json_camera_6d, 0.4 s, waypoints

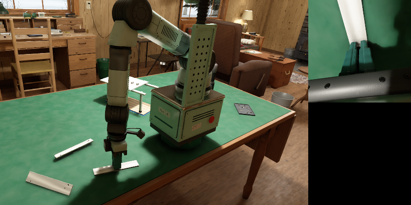R -142 236 917, -8 90 42, 39 42 -82, 7. Camera 1392, 8 -90 -42
{"arm": {"position": [-0.142, 0.236, 0.917], "rotation": [0.919, -0.102, 0.382, 0.388, 0.418, -0.821], "gripper": 0.007}}

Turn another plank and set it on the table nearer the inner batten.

{"arm": {"position": [-0.141, 0.225, 0.913], "rotation": [0.917, -0.104, 0.384, 0.391, 0.414, -0.822], "gripper": 0.000}}
